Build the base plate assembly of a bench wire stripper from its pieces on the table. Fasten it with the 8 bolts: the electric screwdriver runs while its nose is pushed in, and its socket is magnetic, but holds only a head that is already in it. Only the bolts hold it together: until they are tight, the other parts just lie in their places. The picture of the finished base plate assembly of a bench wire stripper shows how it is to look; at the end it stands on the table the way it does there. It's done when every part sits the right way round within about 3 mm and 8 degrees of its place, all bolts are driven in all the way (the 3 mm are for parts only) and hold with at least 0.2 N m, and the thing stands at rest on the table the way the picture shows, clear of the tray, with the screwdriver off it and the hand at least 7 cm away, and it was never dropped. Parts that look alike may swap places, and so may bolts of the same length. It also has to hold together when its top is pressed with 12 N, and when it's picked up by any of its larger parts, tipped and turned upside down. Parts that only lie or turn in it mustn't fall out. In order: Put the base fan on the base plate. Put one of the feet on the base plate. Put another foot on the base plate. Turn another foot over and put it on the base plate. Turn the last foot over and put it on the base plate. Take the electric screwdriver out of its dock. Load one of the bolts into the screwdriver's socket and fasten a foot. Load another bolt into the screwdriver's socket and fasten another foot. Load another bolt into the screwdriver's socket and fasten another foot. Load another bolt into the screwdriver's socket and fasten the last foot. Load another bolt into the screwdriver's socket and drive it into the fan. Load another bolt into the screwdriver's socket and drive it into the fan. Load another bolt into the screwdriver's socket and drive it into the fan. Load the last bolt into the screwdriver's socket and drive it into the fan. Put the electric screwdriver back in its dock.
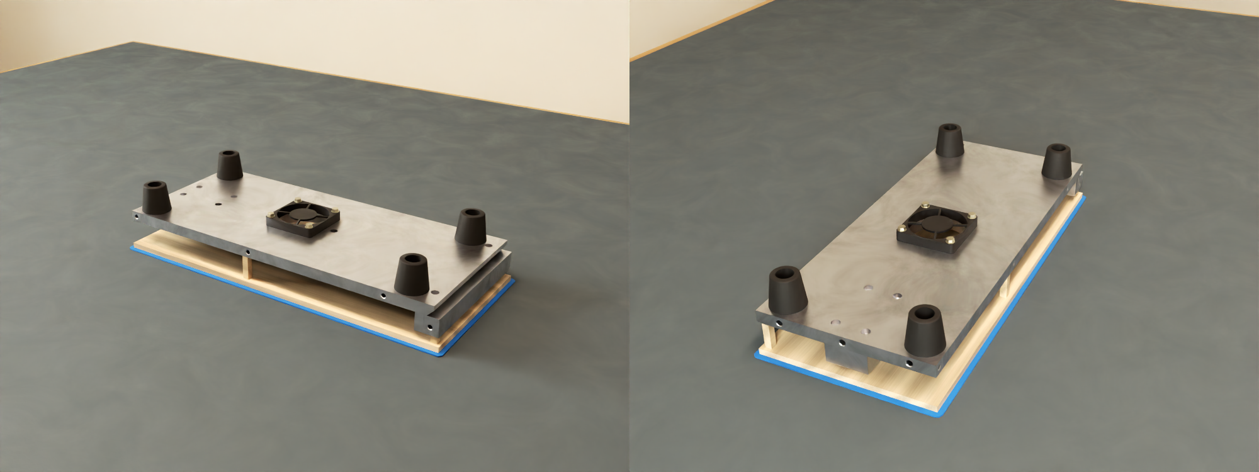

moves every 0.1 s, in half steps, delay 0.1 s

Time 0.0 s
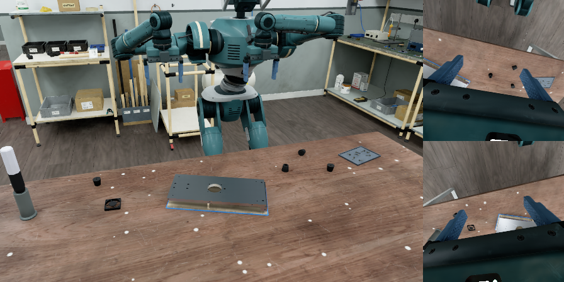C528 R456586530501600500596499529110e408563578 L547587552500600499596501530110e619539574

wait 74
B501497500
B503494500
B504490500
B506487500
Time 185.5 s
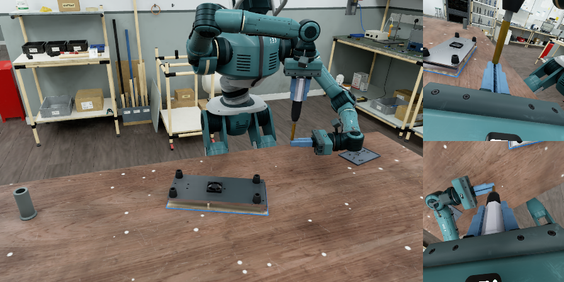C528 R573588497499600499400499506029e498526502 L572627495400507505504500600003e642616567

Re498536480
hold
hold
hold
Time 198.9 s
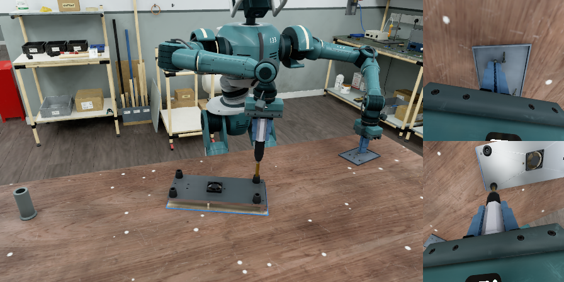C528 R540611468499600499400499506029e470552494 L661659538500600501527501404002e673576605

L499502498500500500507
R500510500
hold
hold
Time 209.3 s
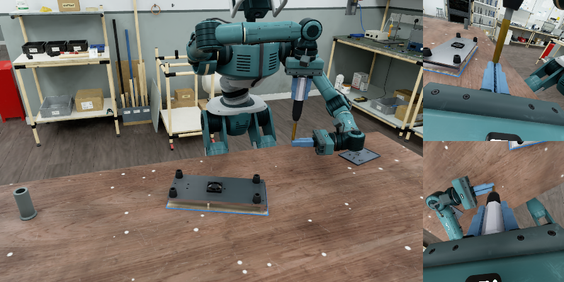C528 R574587496499600500400499506028e499537497 L573626495400507504504500600002e638620568

R498506501
hold
R500506500
R500508500
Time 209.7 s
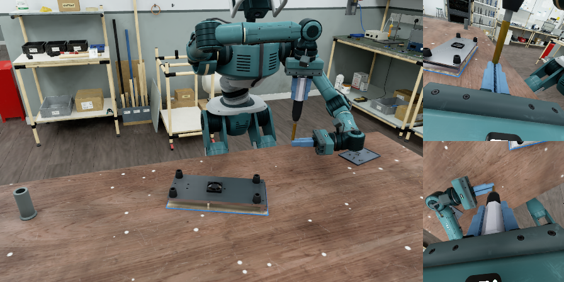C528 R574587496499600499400499506029e499537497 L573626495400507504504500600002e638620568

hold
L498494501499500503507
hold
L500496500501500502500
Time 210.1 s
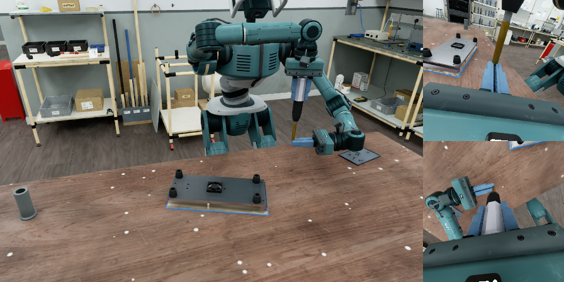C528 R574587496499600499400499506029e499537497 L573626495400507504504500600003e638620568

hold
hold
hold
hold
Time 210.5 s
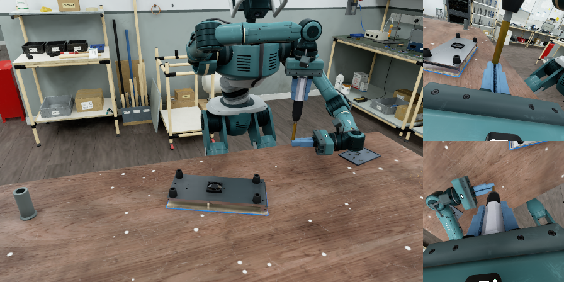C528 R574587496499600499400499506029e499537497 L573626495400507504504500600003e638620567

hold
hold
hold
hold
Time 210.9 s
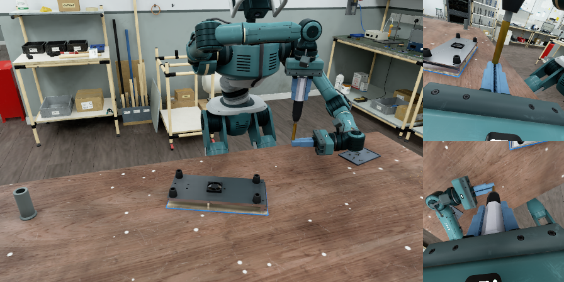C528 R574587496499600500400499506029e499537497 L573626495400507504504500600003e638620568

Re502520493
hold
hold
hold
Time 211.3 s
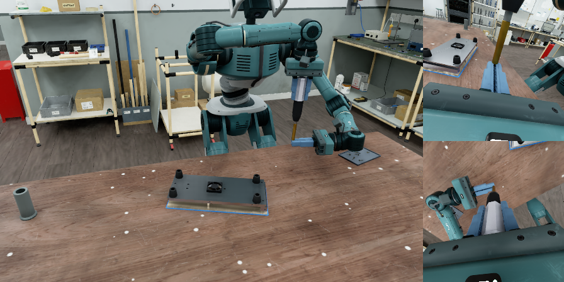C528 R574587496499600500400499506029e499540496 L573626495400507504504500600003e638620568

hold
hold
hold
hold
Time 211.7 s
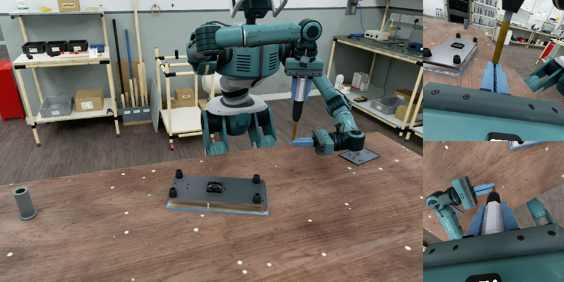C528 R574587496499600499400499506029e499540496 L573626495400507504504500600003e638620568

hold
hold
R498502501
R498496501
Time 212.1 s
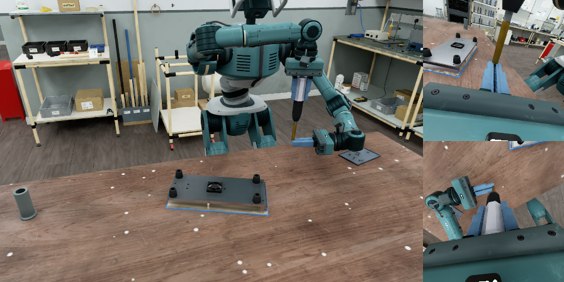C528 R574587496499600499400499506029e499540496 L573626495400507504504500600003e638620567

R498492501 L500496500501500502514
L500498500500500500512
hold
hold
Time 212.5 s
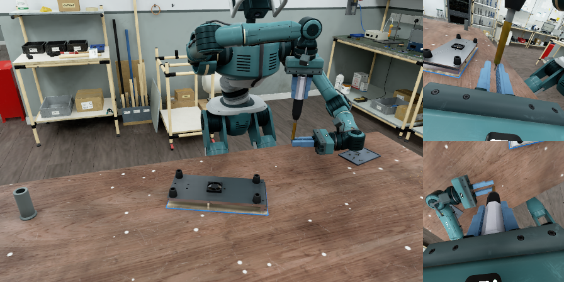C528 R574586496499600500400499506029e499539496 L573626495400507504504500600015e638620567

R493500490 L513500500
R481502473 L535500499
R469504455 L557502501499500498497
R459508438 L567506506499500490500
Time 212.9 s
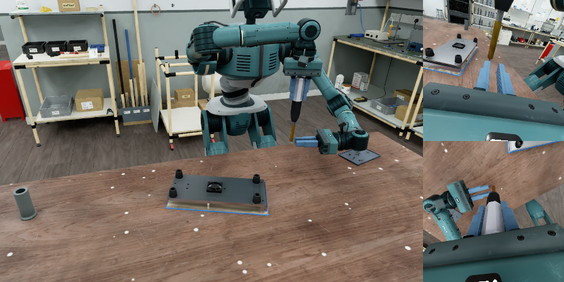C528 R571587492499600499400499506029e497540496 L578626495400507504504500600012e639620568

R452508429 L573512519497502478497
R450508428 L577520532495502464500
R452506429 L583526543491502452500
R452508429 L587526548491502446500
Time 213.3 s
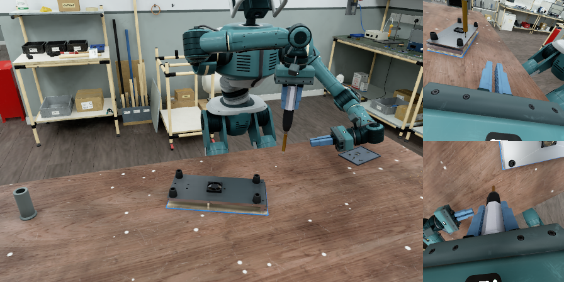C528 R563589480499600500400499506029e489542494 L591628498402522504505502600007e647615572

R452508429 L587524550491504446500
R453508431 L587524550491504446500
R455506431 L591522549493504446500
R454508429 L595520547493506446500
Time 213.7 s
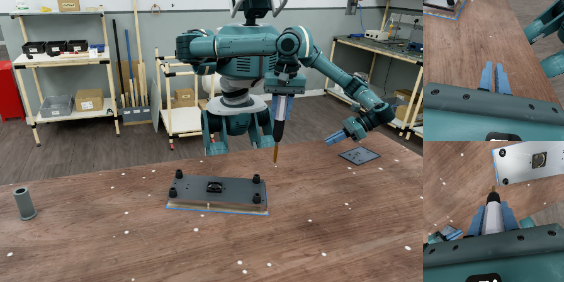C528 R551591463499600500400499506029e484545493 L611634510421562503508506599007e660605582

R454510429 L593520548493506446500
R453508431 L594522550493506446500
R457510438 L596518551495506445500
R463516449 L599516552495506445500
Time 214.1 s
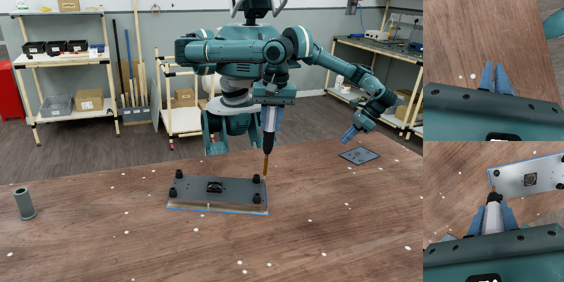C528 R542593448499600500400499506029e483548493 L631639520452588501515507599007e667594593

R474526464 L597514549496506447500
R489530485 L590514545497506451500
R499526496 L572526536497506459500
L547548523499504471500
